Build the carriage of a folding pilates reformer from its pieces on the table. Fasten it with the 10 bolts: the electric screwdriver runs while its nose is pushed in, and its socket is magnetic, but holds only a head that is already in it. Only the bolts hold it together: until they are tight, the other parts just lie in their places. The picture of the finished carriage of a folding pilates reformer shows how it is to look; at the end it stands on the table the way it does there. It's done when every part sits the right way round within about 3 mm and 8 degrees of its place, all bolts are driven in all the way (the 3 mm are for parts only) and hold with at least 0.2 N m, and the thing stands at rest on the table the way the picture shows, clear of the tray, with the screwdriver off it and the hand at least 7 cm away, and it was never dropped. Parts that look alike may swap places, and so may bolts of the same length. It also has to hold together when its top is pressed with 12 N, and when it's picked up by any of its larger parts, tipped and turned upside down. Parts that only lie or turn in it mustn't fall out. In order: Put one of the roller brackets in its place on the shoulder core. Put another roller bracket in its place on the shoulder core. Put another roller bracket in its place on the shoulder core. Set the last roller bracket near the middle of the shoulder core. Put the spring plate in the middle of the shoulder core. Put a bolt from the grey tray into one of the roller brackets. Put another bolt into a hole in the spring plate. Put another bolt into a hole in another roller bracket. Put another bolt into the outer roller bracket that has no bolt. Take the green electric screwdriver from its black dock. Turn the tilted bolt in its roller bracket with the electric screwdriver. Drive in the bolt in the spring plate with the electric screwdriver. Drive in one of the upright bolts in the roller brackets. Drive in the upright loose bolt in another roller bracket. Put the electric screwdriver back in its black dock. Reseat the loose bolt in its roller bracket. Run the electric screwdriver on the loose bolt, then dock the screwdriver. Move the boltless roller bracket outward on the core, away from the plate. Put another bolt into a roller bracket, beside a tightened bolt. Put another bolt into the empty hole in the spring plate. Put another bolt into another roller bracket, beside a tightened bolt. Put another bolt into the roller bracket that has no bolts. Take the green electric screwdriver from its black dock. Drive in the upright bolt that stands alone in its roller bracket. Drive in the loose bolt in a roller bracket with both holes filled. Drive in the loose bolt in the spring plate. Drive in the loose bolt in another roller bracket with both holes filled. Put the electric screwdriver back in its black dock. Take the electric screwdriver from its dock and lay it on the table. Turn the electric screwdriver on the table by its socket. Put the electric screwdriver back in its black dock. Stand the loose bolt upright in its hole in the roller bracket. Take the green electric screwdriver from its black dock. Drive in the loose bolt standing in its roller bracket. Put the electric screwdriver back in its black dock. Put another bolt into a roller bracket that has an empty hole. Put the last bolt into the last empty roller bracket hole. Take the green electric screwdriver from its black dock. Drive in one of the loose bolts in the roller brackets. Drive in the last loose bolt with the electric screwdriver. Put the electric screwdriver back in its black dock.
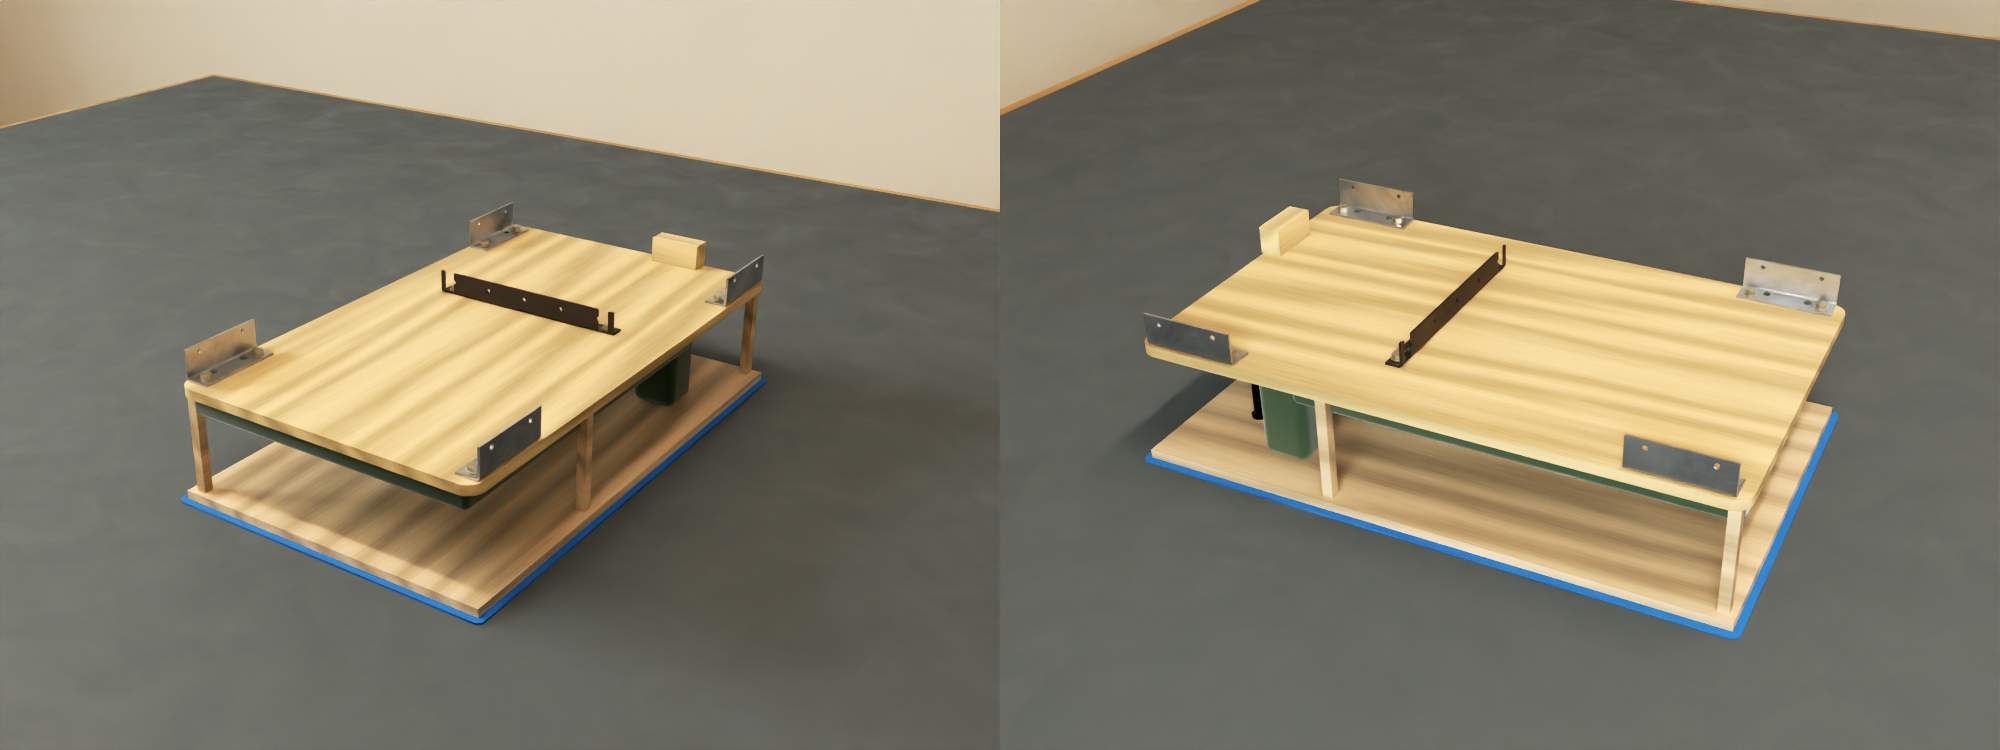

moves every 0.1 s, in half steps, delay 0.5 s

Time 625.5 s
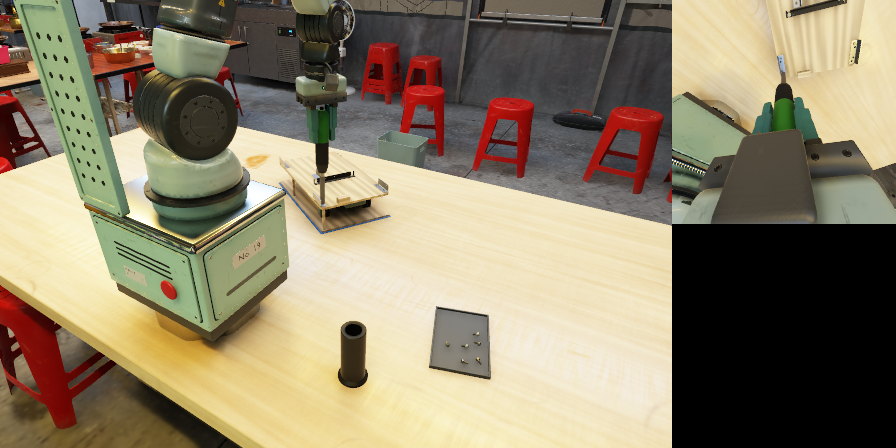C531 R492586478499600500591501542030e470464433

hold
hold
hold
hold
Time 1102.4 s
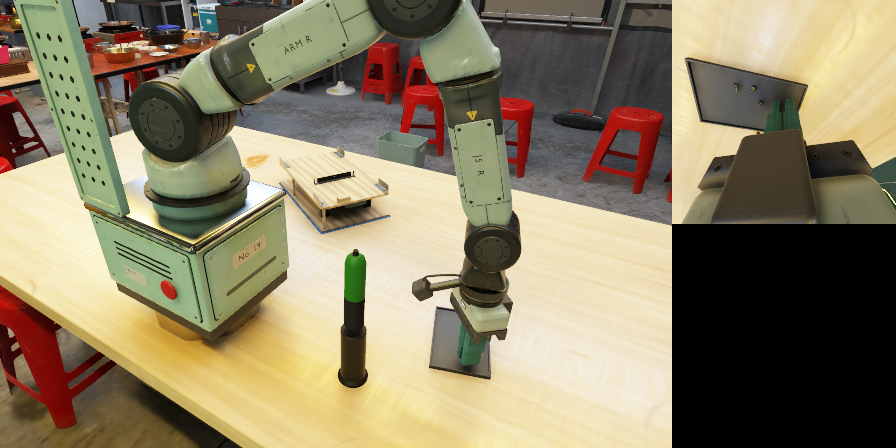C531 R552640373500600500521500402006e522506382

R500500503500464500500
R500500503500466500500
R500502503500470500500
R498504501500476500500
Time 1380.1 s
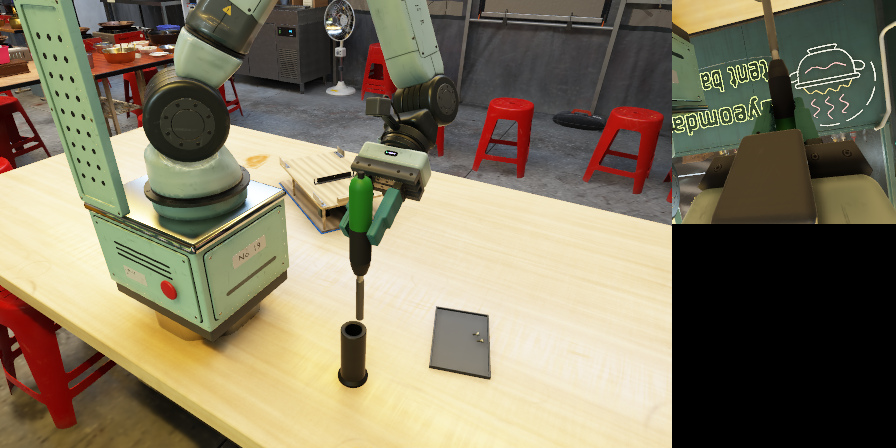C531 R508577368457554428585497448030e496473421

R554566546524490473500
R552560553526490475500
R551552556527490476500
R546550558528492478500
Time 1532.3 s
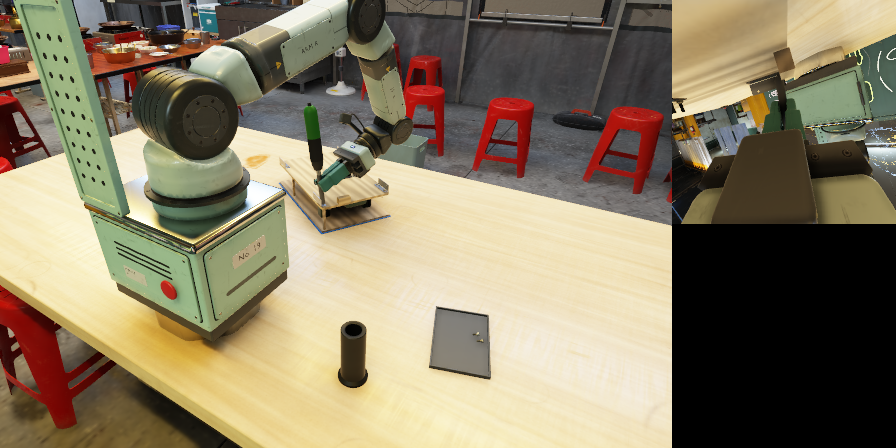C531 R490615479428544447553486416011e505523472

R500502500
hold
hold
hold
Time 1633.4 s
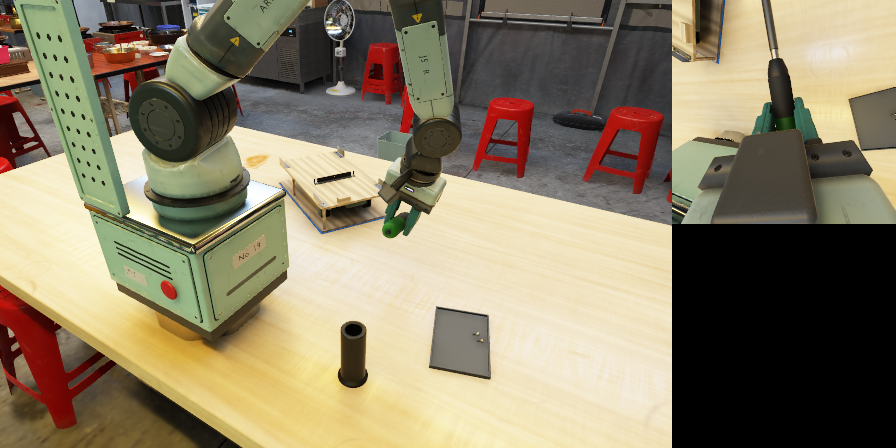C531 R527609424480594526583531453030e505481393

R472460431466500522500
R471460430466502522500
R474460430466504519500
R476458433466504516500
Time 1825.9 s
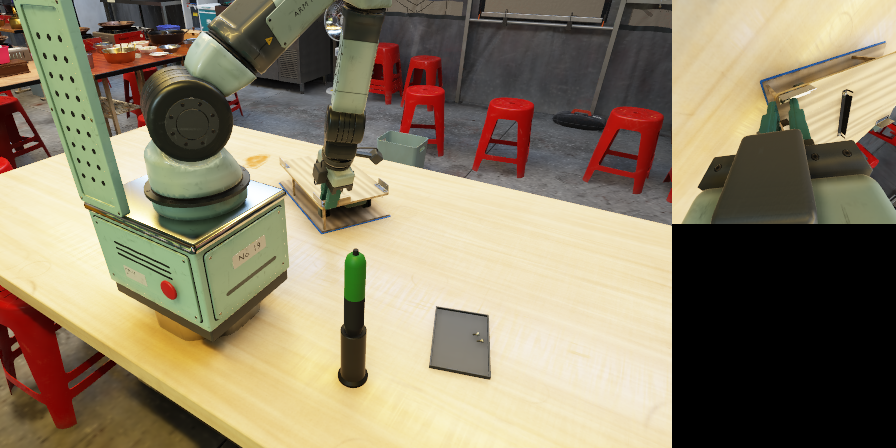C531 R495625479484593534461463584018e509491440

hold
R498500501500500500497
R498500501500500500507
R500500500500500500497
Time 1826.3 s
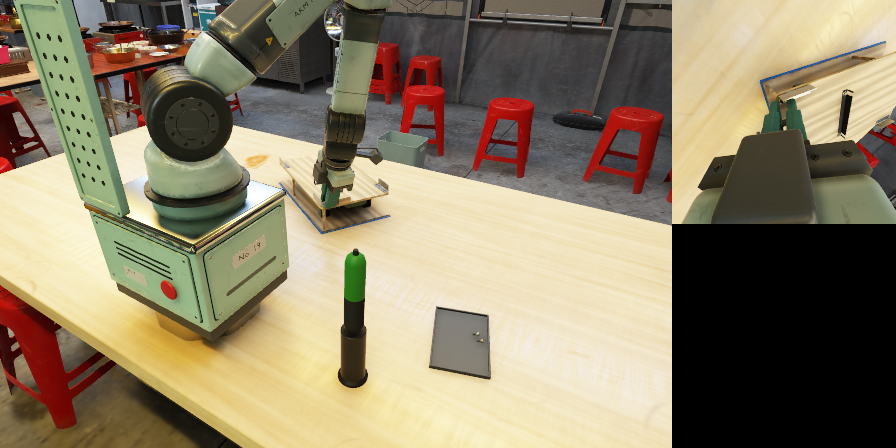C531 R495625479484593534461463584012e509492440

R502500499500500500497
hold
hold
hold
hold
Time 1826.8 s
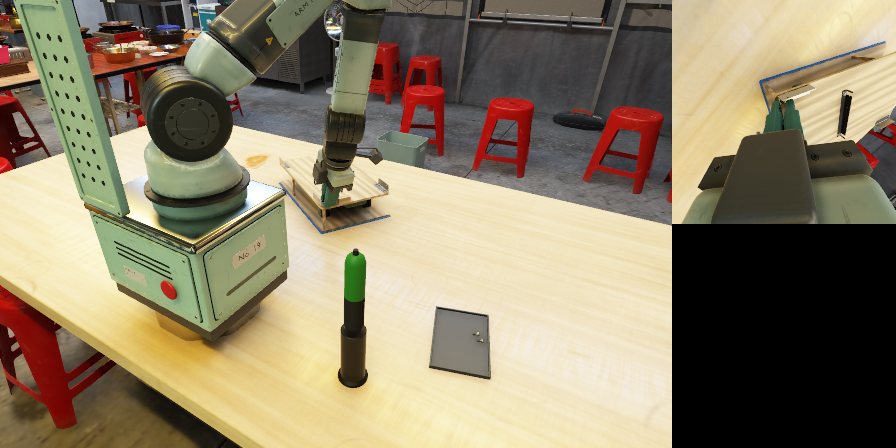C531 R495625480484593534461463584009e509491440

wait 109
R500500500500500500504
R500500500499500498500
R500500500495500497500
R500500500492500497500
R498500501488500495500
R498500501486500493500
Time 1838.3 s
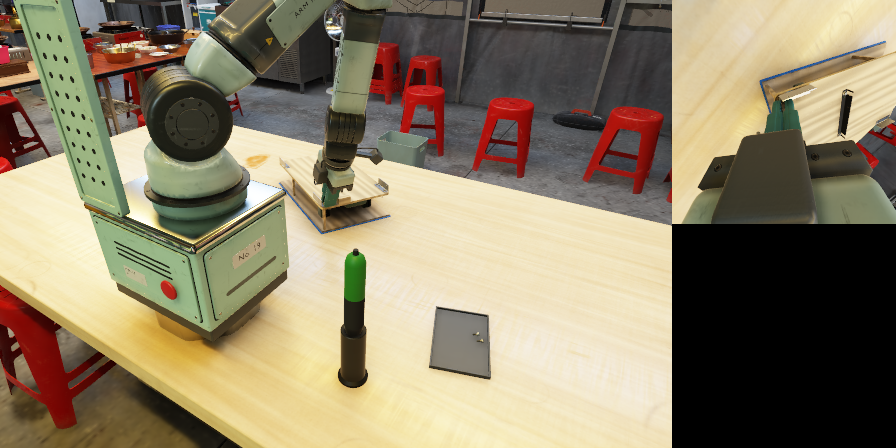C531 R495625479484593534461463584005e509492440

R498500501485500492500
R498500501483500493500
R498500501482500492500
R501500502482500492500
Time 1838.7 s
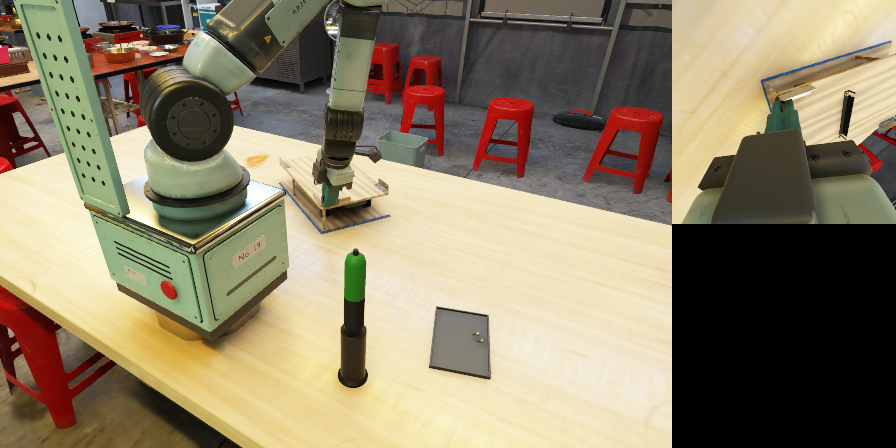C531 R495625479487595529460468586005e506490444

R501500502482500492500
R501500502483500493500
R498500501486500493500
R498500501488500495500
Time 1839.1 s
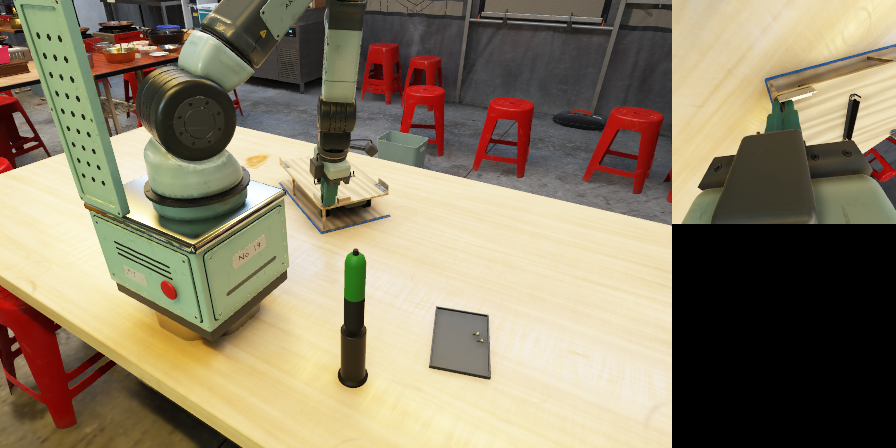C531 R495625480492598518459480589005e499488450

R498500501490500495500
R500500500492500497500
R500502500
hold
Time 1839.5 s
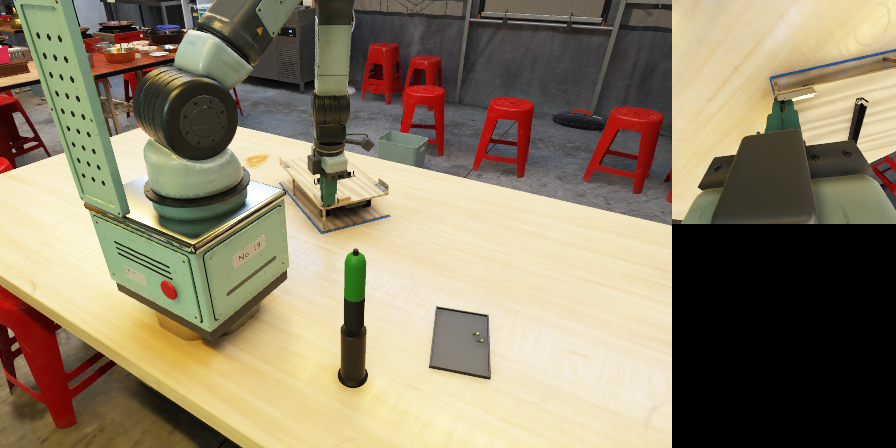C531 R495625480497600506458493591005e494488455

hold
hold
hold
hold
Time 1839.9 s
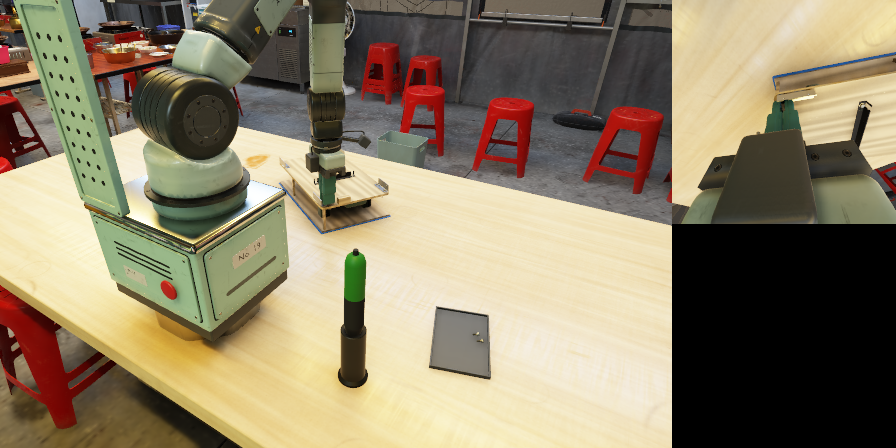C531 R495625480500600500458500591005e492488458

hold
hold
hold
hold
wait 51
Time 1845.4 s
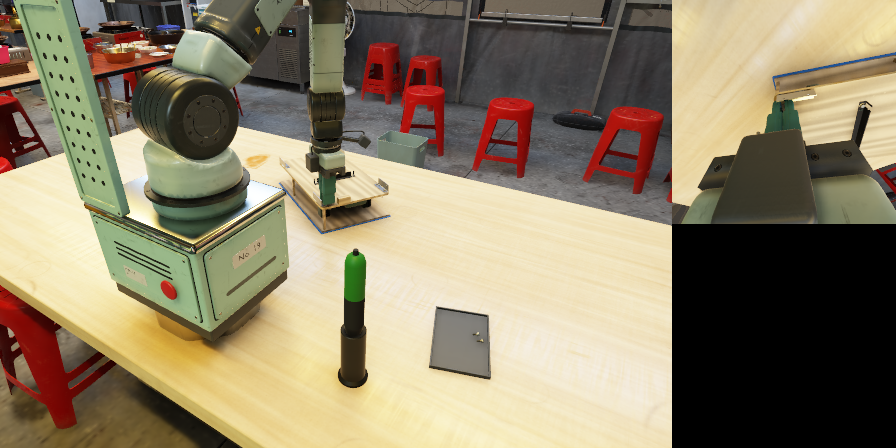C531 R495625480500600500458500591005e492488458

hold
hold
hold
hold
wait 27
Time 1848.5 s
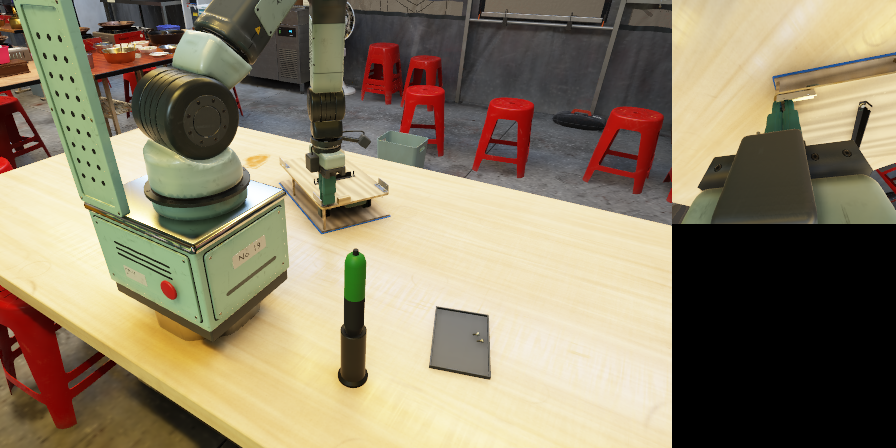C531 R495625480500600500458500591005e492488458

hold
hold
hold
hold
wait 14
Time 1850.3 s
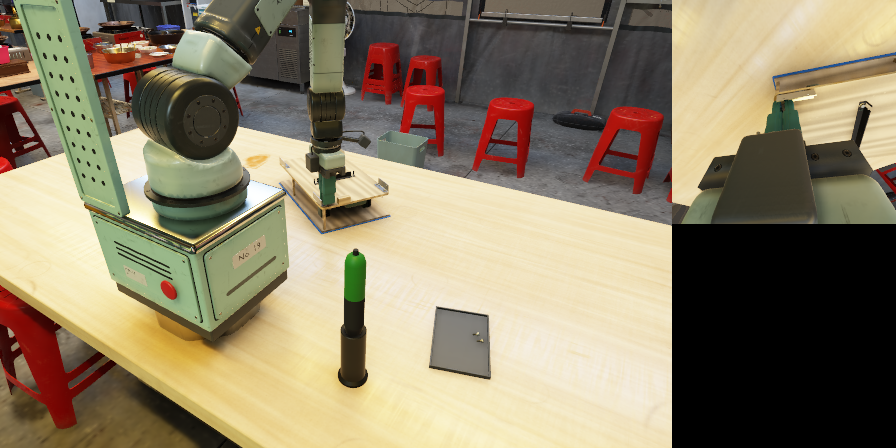C531 R495625480500600500458499591005e492488458

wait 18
R501504502
hold
R500502500
R497502500
R499502498
R499502498
hold
R502502499
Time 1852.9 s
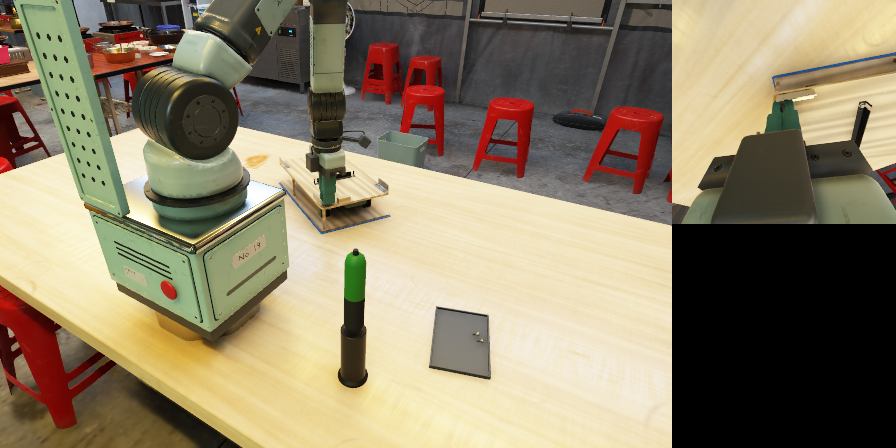C531 R495625480499600500458499591005e492488457

hold
hold
R501502502
hold
hold
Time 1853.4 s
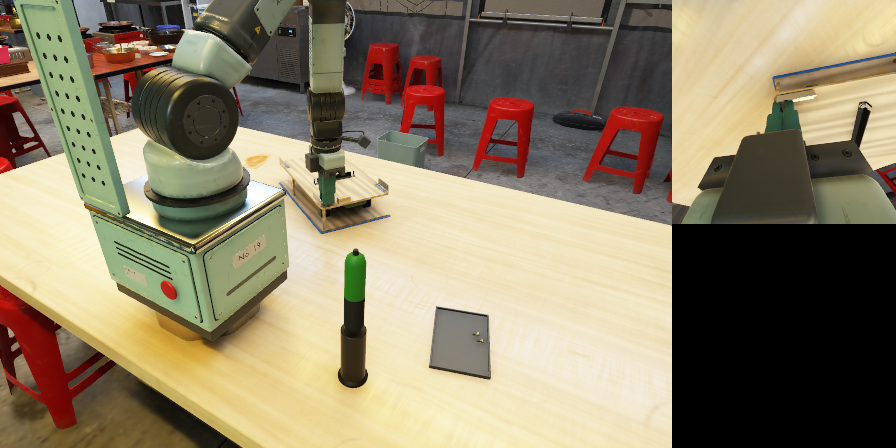C531 R495625480500600500458499591005e492488458

R498502501
hold
hold
R498502501500500500500
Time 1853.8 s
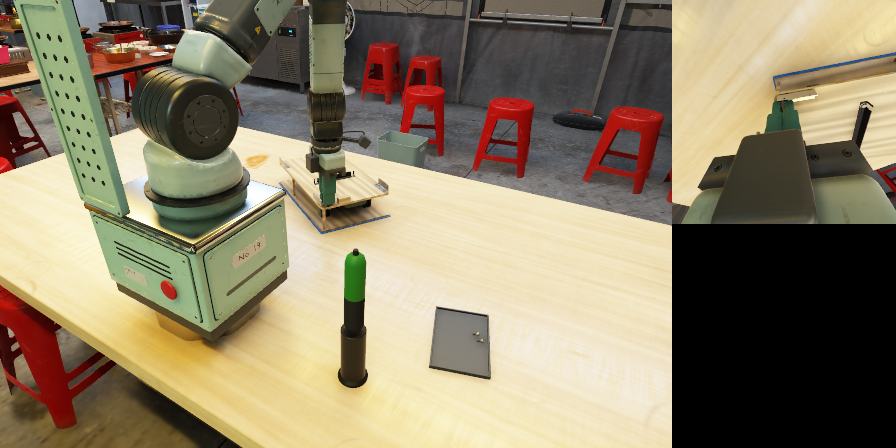C531 R495625480500600500458500591005e492488457

hold
hold
hold
hold
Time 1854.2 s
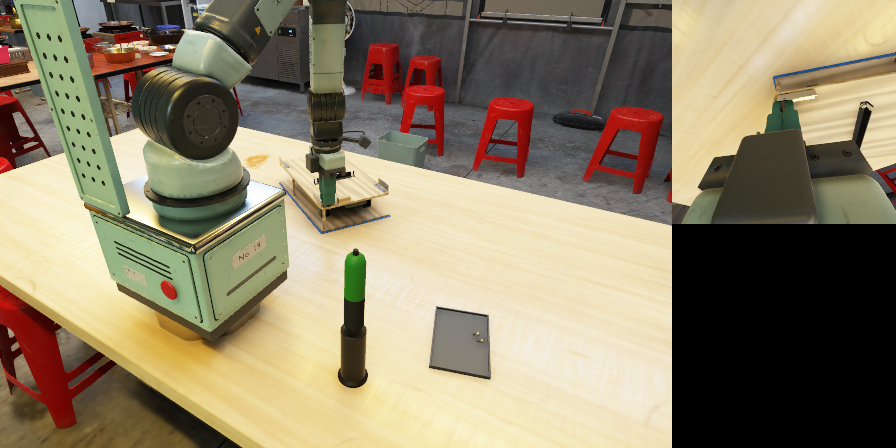C531 R495625480500600500458500591005e492488458

hold
hold
hold
Re521506487
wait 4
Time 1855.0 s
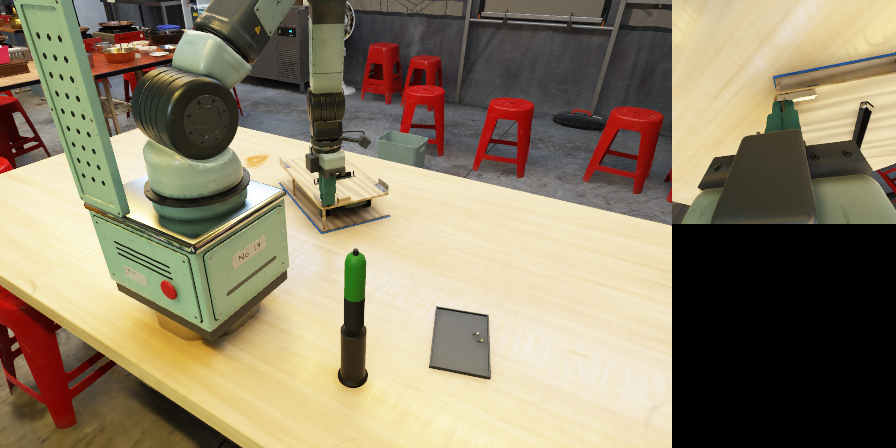C531 R495625480500600500458500591005e492488458

hold
hold
hold
hold
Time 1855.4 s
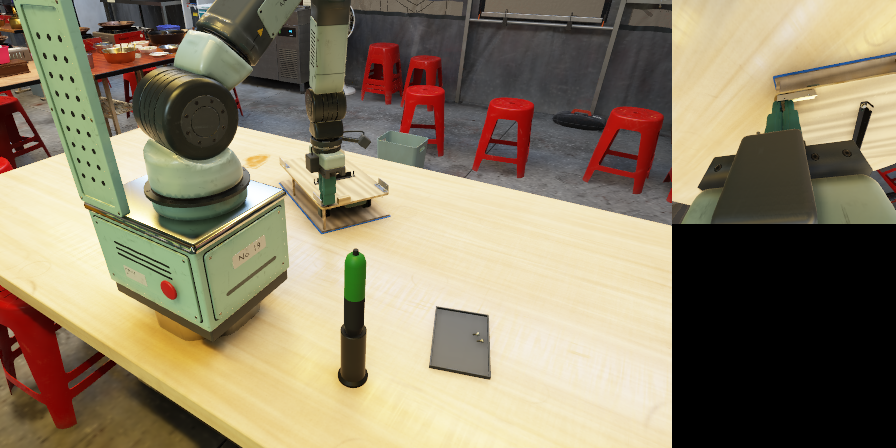C531 R495625480500600500458500591005e494488456

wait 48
R500502500
hold
hold
hold
hold
hold
hold
hold
hold
hold
hold
hold
hold
hold
hold
hold
hold
R502500499500500500515
R502500499500500500507
hold
hold
hold
hold
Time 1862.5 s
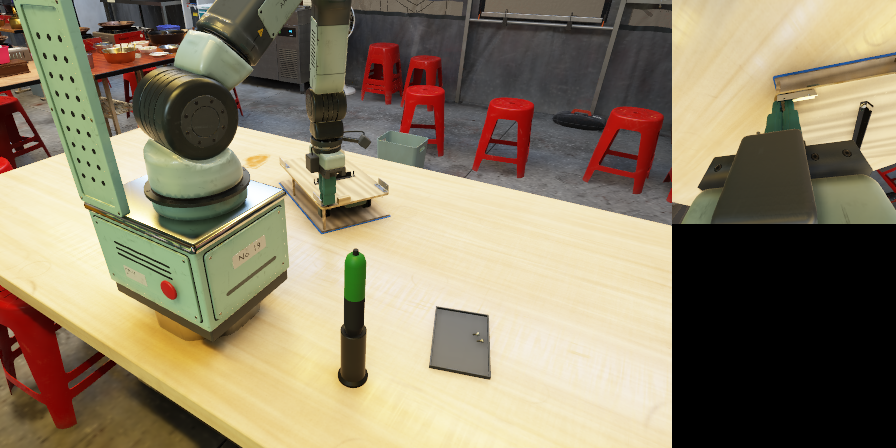C531 R495625480500600500458500591005e495488456

R501498502500498500504
R501496502
R501488502500500500522
R503480500
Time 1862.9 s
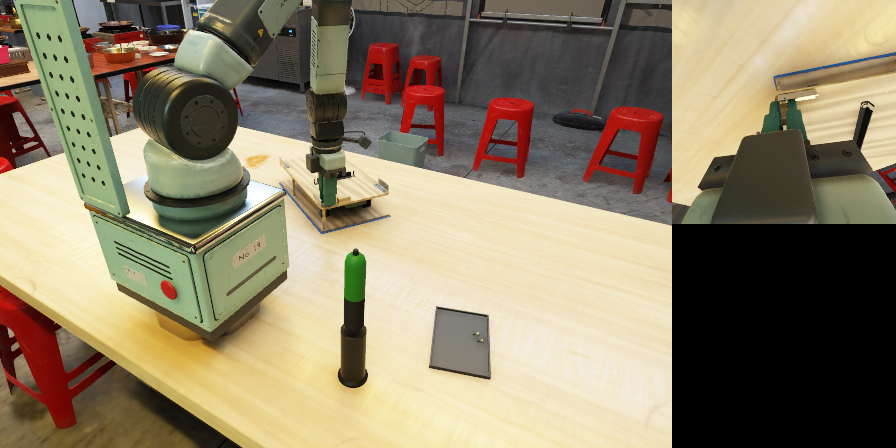C531 R495625480500600500458500591012e495488456

R503478500
R503480500
R501486502
hold
hold
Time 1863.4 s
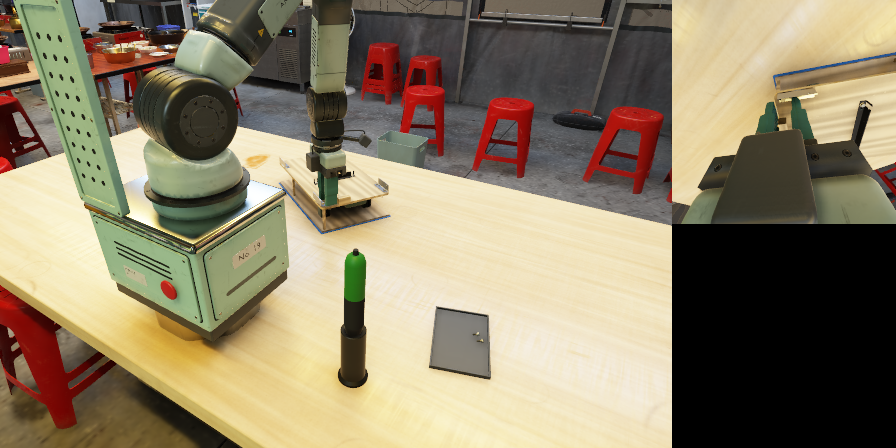C531 R495624480500600500458500591034e495487453

hold
hold
hold
hold
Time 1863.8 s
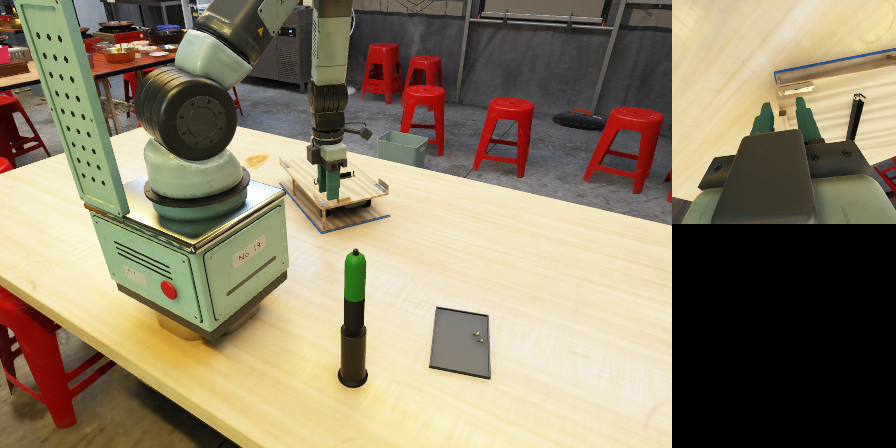C531 R496620480500600500458500591034e496485450

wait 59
R500494500
R502488499
R506476495499504498500
R511464488499510498532
R516450478496516498500
R522440465496522498500
R529434454495528497500
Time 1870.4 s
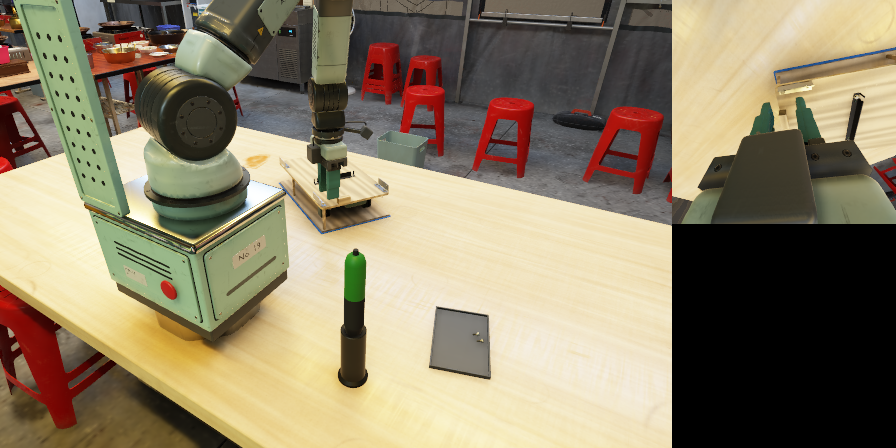C531 R496619480500600500458500591034e496484449

R534432444495532497500
R535436440495534497500
R534442436495536497500
R528448435493536498500
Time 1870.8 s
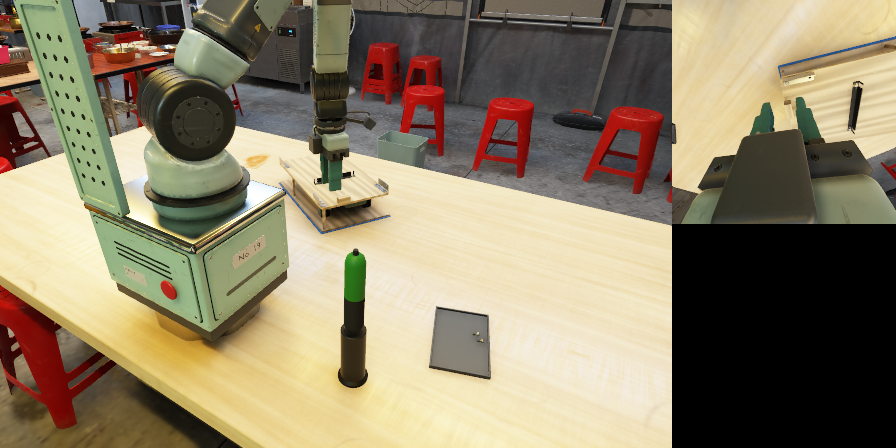C531 R498611477501600498466502594044e494478439

R527450434493538498500
R524454434495536497500
R523458432495536497500
R522460433495536497500
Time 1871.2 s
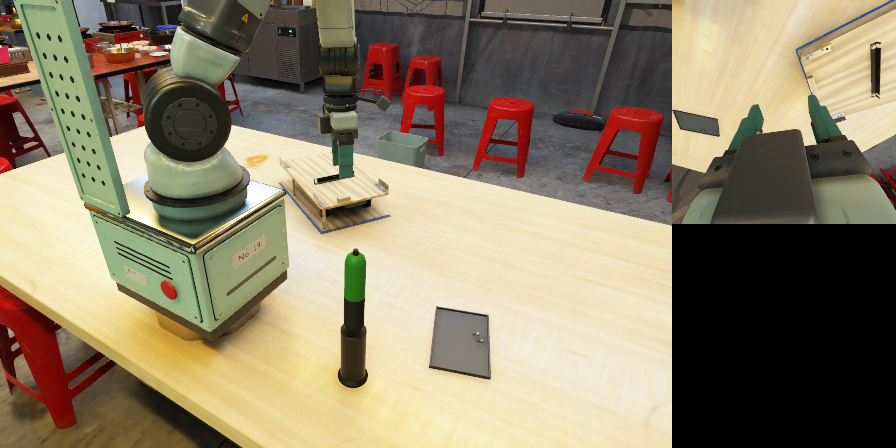C531 R505597465503600495488505599066e487469426

R519462436496536498500
R515466439496536498500
R515468439496536498500
R513472438497534497500
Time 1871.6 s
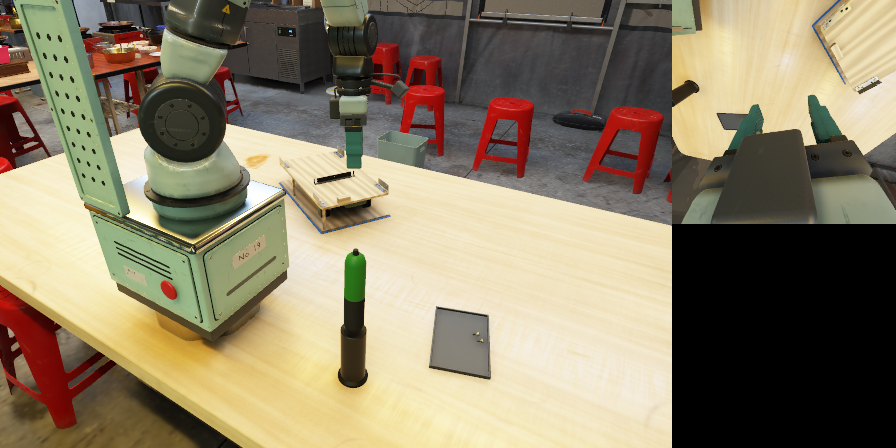C531 R511587451503600490515509598066e477463417

R511472440497534497500
R508474440497536497500
R505478442499536498500
R501482443499534498500
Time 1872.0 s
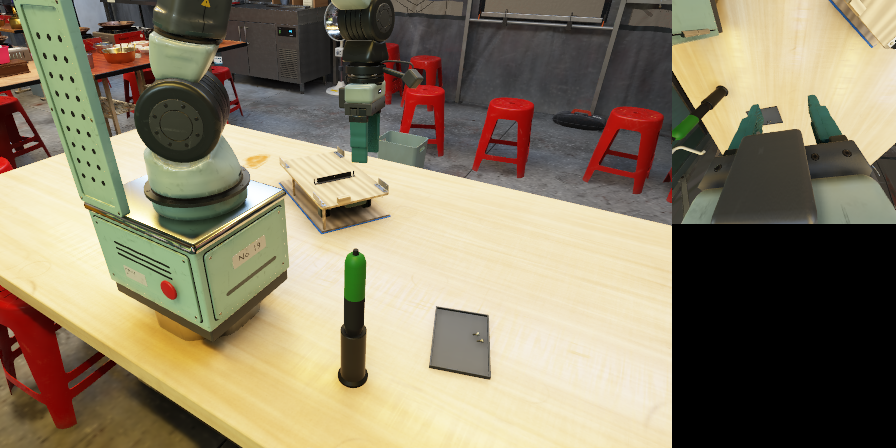C531 R514579438501599487541511591066e469460412

R500480442499536498500
R498480443499536498500
R498484446499536498500
R498486446499536498500
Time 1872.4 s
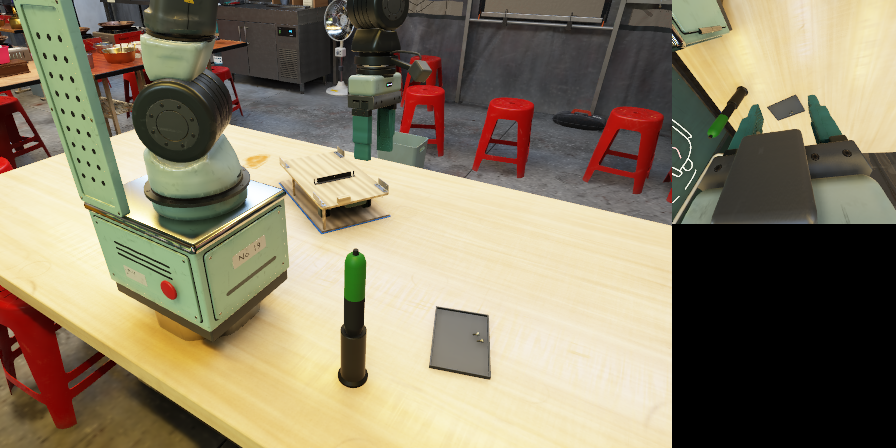C531 R517573426500599486562511577066e463458410

R495486446499536498500
R492490446500536497500
R491494447500536497500
R491498447500536497500
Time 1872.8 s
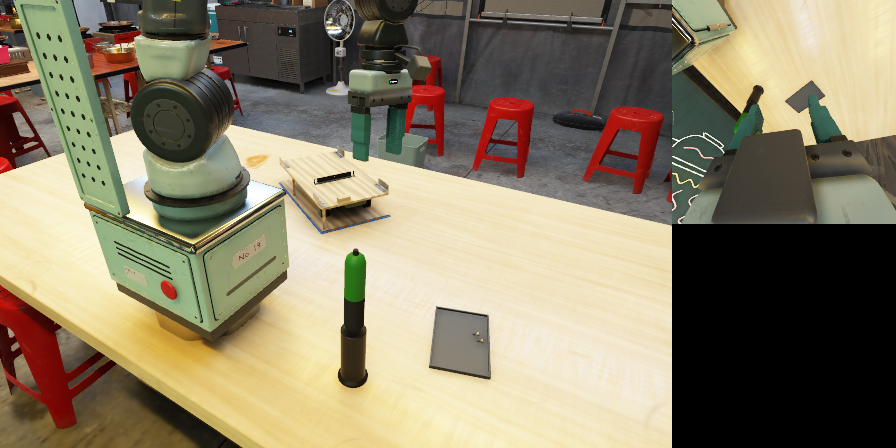C531 R517569414497599486580511559066e458458409

R491498450500536497500
R491502450502536496500
R489506451502534496500
R489508451503536497500
